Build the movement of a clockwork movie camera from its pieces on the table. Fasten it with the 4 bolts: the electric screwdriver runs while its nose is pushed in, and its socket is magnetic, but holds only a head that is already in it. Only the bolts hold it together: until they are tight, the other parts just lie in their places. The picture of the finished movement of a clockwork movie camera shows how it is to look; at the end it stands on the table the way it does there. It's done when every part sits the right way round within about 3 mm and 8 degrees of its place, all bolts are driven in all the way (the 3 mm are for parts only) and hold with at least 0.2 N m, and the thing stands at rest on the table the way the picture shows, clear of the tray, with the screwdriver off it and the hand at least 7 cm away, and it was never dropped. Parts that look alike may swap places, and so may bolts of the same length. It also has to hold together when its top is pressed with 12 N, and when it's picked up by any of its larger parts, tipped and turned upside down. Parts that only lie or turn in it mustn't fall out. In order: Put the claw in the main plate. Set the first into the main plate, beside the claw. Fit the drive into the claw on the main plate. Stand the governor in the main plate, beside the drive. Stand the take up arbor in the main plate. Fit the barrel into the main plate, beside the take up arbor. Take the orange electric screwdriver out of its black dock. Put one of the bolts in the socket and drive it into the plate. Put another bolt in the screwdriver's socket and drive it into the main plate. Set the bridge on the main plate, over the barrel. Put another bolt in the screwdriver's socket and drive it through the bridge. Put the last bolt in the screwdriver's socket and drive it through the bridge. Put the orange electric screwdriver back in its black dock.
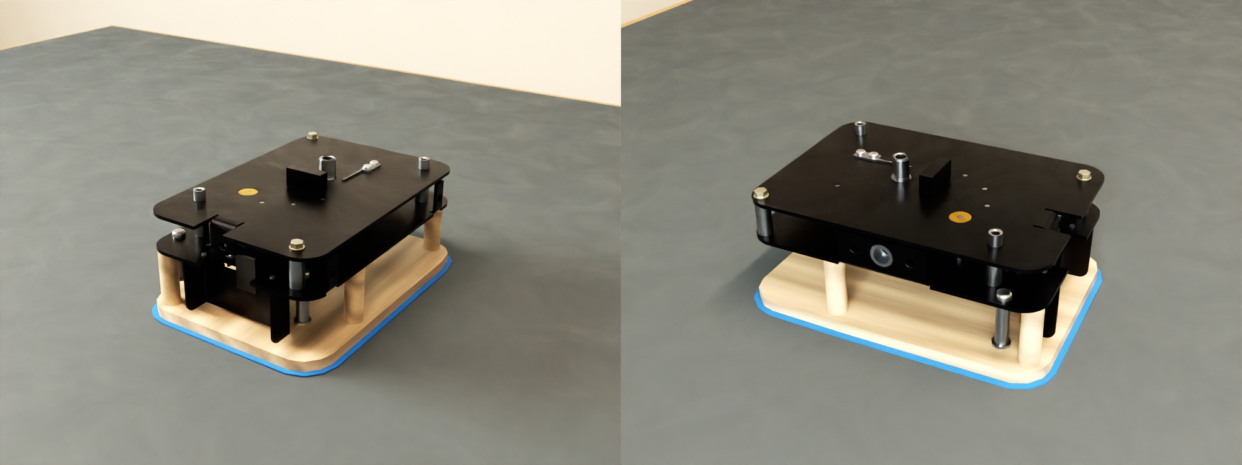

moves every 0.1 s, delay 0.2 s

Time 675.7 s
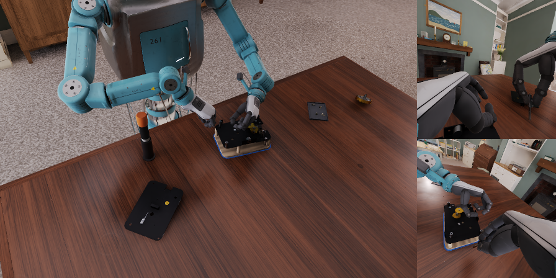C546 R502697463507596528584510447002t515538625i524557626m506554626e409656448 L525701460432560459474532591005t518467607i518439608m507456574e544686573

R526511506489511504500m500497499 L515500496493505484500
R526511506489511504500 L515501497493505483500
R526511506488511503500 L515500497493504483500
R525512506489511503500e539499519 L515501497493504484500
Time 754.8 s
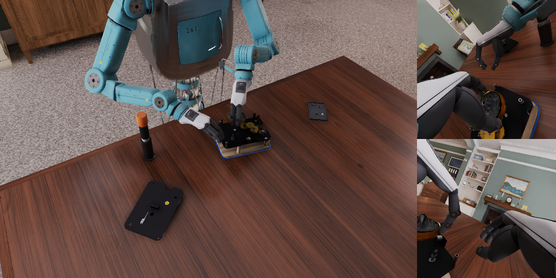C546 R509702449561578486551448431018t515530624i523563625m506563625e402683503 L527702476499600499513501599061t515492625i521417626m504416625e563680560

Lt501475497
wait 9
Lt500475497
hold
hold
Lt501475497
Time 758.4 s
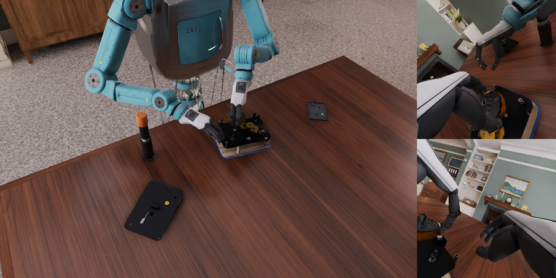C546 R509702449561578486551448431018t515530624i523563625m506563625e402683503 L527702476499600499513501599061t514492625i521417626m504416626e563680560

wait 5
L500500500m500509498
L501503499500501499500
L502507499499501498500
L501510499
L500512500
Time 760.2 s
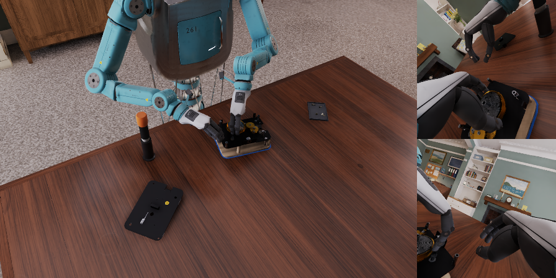C546 R509702449561578486551448431018t515530624i523563625m506563625e402683503 L527713475501600498514502599061t515493625i521417625m504417625e562682564

L501505501
L501505501502500499500
Le492504501
hold
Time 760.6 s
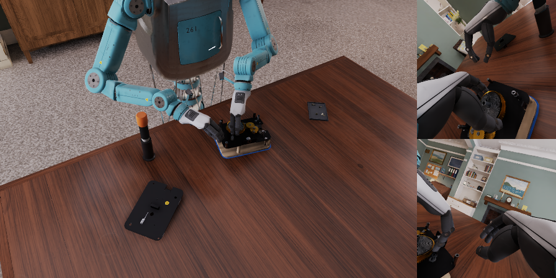C546 R509702450561578486551448431018t515530624i523563625m506563625e402683503 L527713475501600497514503599061t514493625i521418625m504417625e562683564

hold
hold
hold
hold
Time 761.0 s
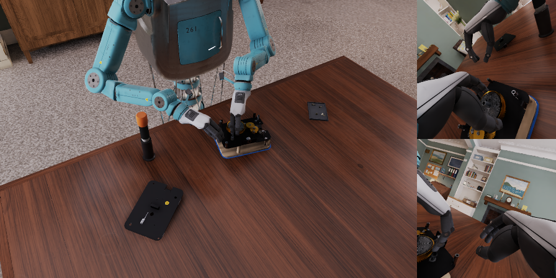C546 R509702450561578486551448431018t515530624i523563625m506563625e402683503 L527713475501600497515503599061t514493625i521418625m504417625e560684565

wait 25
L502505499502499499500
L503505498502498499500
L504505498
L505506498503499498500
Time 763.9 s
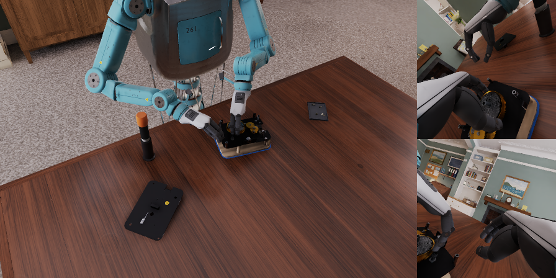C546 R509702450561578486551448431018t515530624i523563625m506563625e402683503 L528713475501600496513503599061t514493625i521418625m504417625e560684564

L504506498504500498500
L502499497502500498500
L501499499502500498500
L500499499502500499500
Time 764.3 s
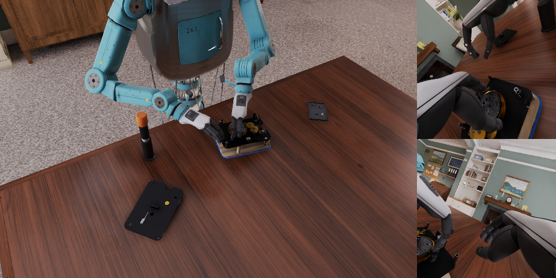C546 R509702449561578486551448431018t515530624i523563625m506563625e402683503 L529715474504600500513499599061t515493625i521417625m504417625e560683563

L500500500
L500500500
hold
L499499499
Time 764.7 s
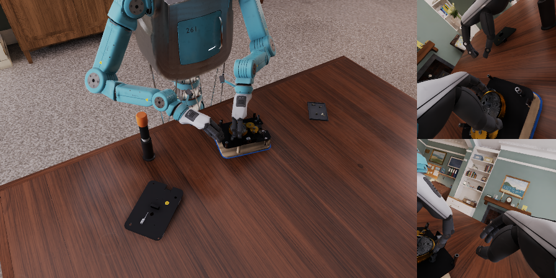C546 R509702449561578486551448431018t515530624i523563625m506563625e402683503 L529715474504600502513498599061t515493625i521417625m504417625e559682562

hold
L499499499
hold
hold
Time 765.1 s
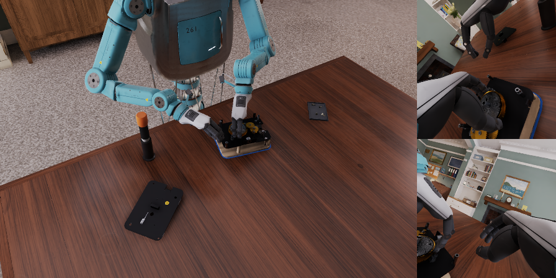C546 R509702449561578486551448431018t515530624i523563625m506563625e402683503 L529715474504600502513498599061t515493625i521417625m504417625e559682562

L500500500
hold
hold
L500500500
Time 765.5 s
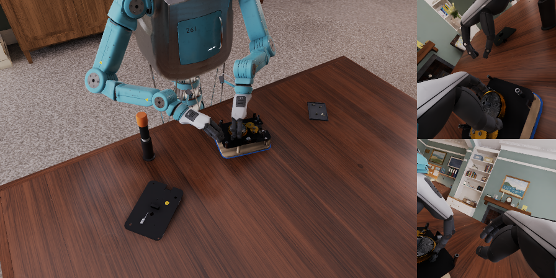C546 R509702449561578486551448431018t515530624i523563625m506563625e402683503 L529715474504600502513498599061t515493625i521417625m504417625e559682562

hold
L500500500
hold
L500500501499499501500
L501500501498500501500
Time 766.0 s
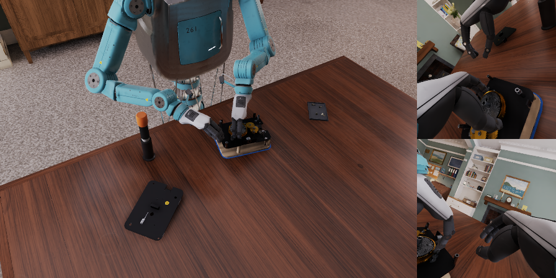C546 R509702449561578486551448431018t515530624i523563625m506563625e402683503 L529715474504600502513498599061t515493625i521417625m504417625e559682562

L501500501498501501500
hold
L500500500499500501500
hold
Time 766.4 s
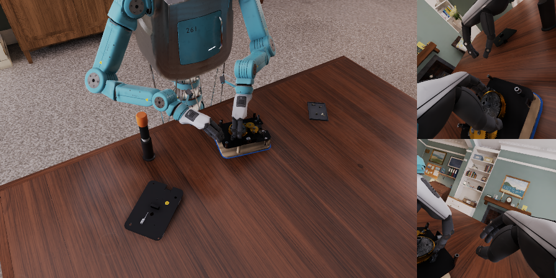C546 R509702449561578486551448431018t515530624i523563625m506563625e402683503 L529716474503600499513500599061t515493625i521417625m504417625e560683563

hold
L500499500
hold
Le480510504
hold
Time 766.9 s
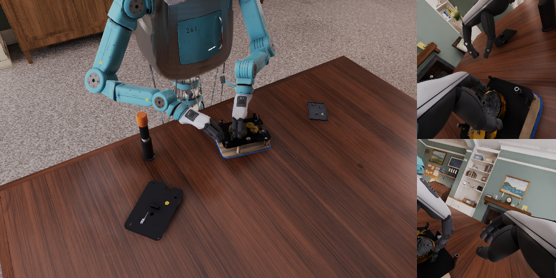C546 R509702449561578486551448431018t515530624i523563625m506563625e402683503 L529716474502600499513501599061t515493625i521417625m504417625e560683564

hold
hold
hold
hold
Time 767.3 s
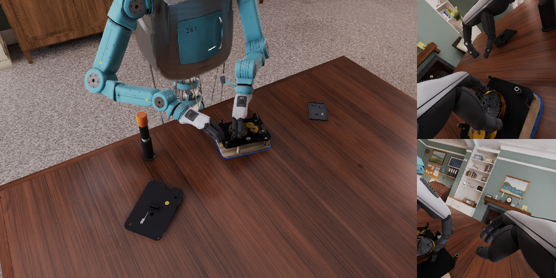C546 R509702449561578486551448431018t515530624i523563625m506563625e402683503 L529716474502600499513501599061t515493625i521417625m504417625e555686565

hold
hold
hold
hold
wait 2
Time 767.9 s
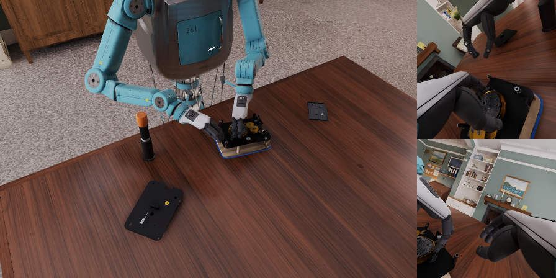C546 R509702449561578486551448431018t515530624i523563625m506563625e402683503 L529716474502600499513501599061t515493625i521417625m504417625e555686565

hold
hold
hold
hold
hold
hold
hold
hold
hold
hold
hold
hold
hold
hold
hold
hold
hold
hold
hold
hold
hold
Lt501474497
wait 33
Lt502474497
L500498500
L500496500
L499496500501500499500
L498497501
L497498502
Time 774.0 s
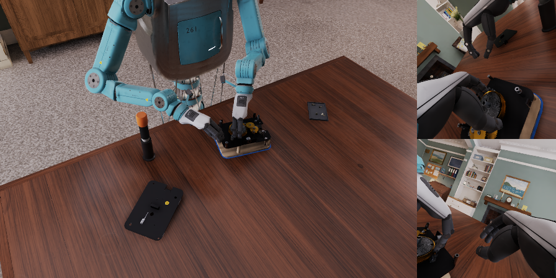C546 R509702449561578486551448431018t515530624i523563625m506563625e402683503 L529715474502600499513501599061t515493625i521417625m504417625e555685564

L496499503
L496498504
L496496503
L498491502
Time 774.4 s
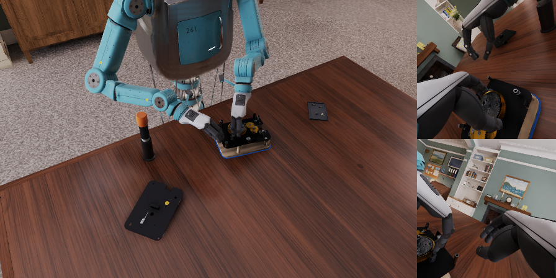C546 R509702449561578486551448431018t515530624i523563625m506563625e402683503 L528714475503600500513500599061t515493625i521417625m504417625e554686564

L499487501
L500484500
L500483499
L500485500
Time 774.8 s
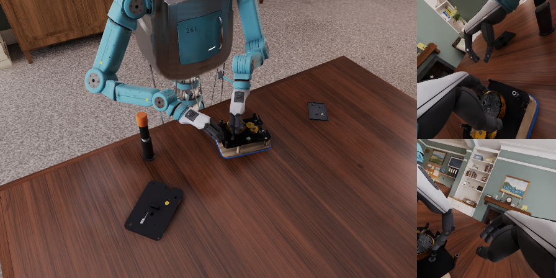C546 R509702449561578486551448431018t515530624i523563625m506563625e402683503 L527710476503600500513500599061t515493625i521417625m504417625e554685563

L500488500
L500492500
hold
hold
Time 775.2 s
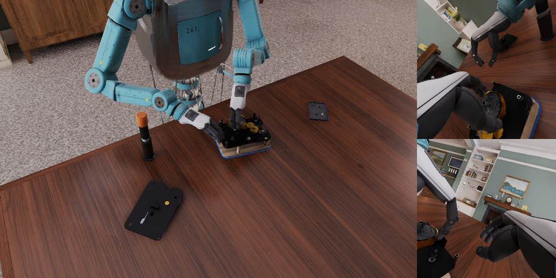C546 R509702449561578486551448431018t515530624i523563625m506563625e402683503 L527705475503600500513500599061t515493625i521417625m504417625e555684562

hold
Le493503501
hold
hold
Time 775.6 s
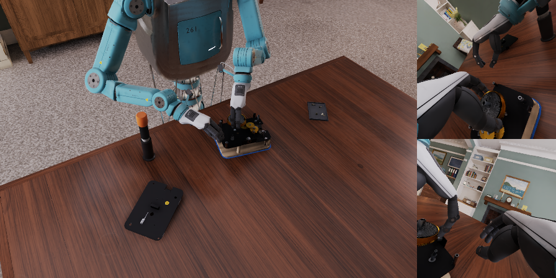C546 R509702449561578486551448431018t515530624i523563625m506563625e402683503 L527704475503600500513500599061t515493625i521417625m504417625e553684562

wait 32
Rt500498500i500502500m500502500
R502500502501500502500 L504497503e508498501
R505500505502501505500 L510494506e519495503
R509499508502501509500 L518490511e530492506
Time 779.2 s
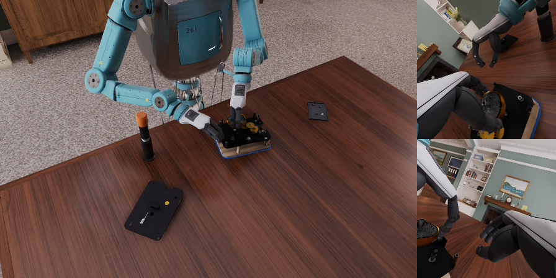C546 R509703449561578486551448431019t515530624i523564625m506564625e402683502 L527704476503600500513500599061t515493625i521417625m504417625e554684562

R511499511503502512500 L525487516e539489510
R513500513504502514500 L531483520e542486514
R514500514505502516500 L535481523
R515499514505502516500 L533482522
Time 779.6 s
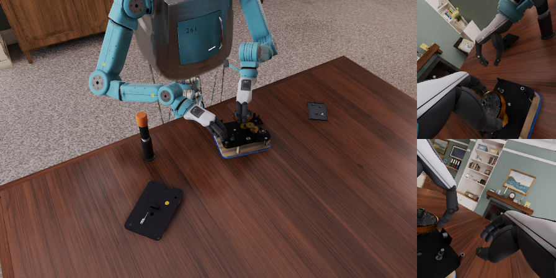C546 R513703453549587488556459428022t515528624i523565625m506565625e410685500 L536700481503600499513500599061t515493625i521417625m504417625e569680566

R514499514505503516500 L529486520
R514499514504502516500 L521489515
R514500514504502515500 L514493510
R513500513505502515500 L507496504
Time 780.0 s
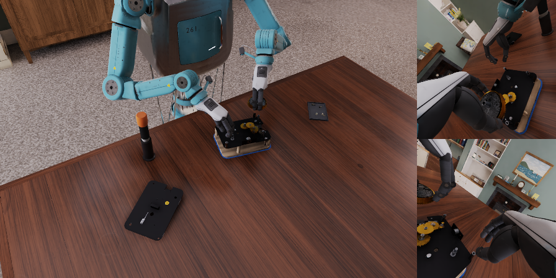C546 R518703460527596494560478423022t515528624i523565625m506565625e425686495 L549693490503600499513500599061t515493625i521417625m504417625e579678574

R512499513505502514500 L503498501
R509499510503502511500
R506499507502501507500
R503499504501500504500
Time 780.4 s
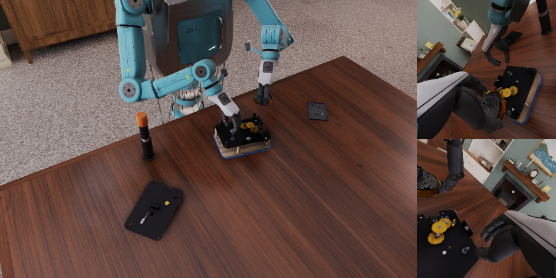C546 R523703465506600499561496421022t515528624i523565625m506565625e439684492 L552692492503600500513500599061t515493625i521417625m504417625e580677575

hold
hold
hold
hold
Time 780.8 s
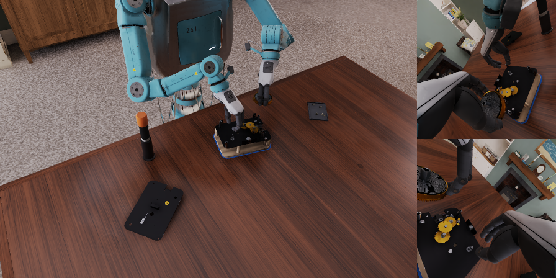C546 R524703467501600500561500420022t515528624i523565625m506565625e442684492 L552692492503600500513500599061t515493625i521417625m504417625e580677575

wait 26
R501503500
R501509500
R501516500
R500520500
R500521500
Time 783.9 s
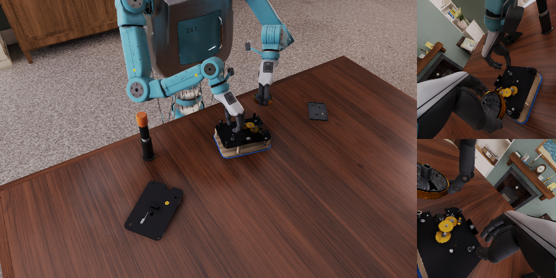C546 R524706467501600500561500420022t515528624i523565625m506565625e441685493 L552692492503600500513500599061t515493625i521417625m504417625e580677575

R500518500
R500515500
R500513500
R500511500
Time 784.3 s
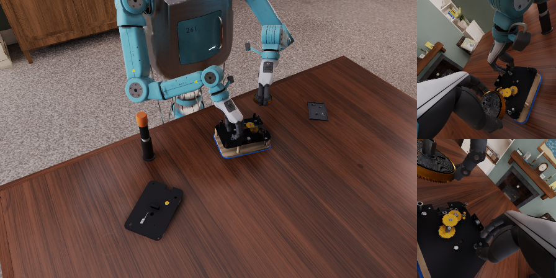C546 R524714467501600500561500421022t515528624i523565625m506565625e439686496 L552692492503600500513500599061t515493625i521417625m504417625e580677575

R500508500
R500505500
hold
hold
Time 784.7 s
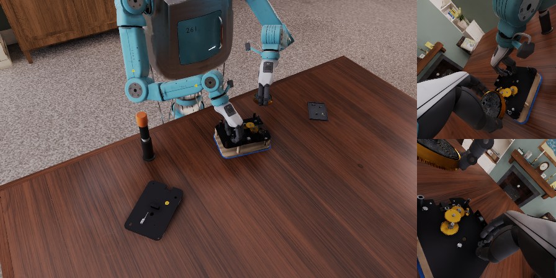C546 R524718467501600500561500421022t515528624i523565625m506565625e439687497 L552692492503600500513500599061t515493625i521417625m504417625e580677575

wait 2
Re504508512
hold
R500500501
hold
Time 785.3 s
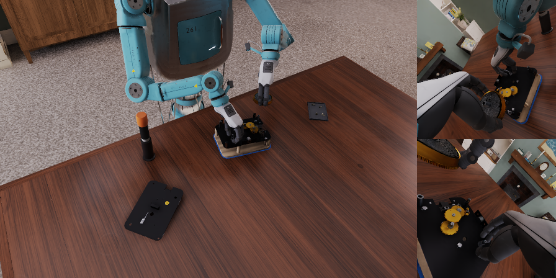C546 R524718467501600501561500421022t515528624i523565625m506565625e440689500 L552692492503600500513500599060t515493625i521417625m504417625e580677575

Lt501474497
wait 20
Rt500501500
Rt500505500i500495500m500495500
hold
Rm500495500
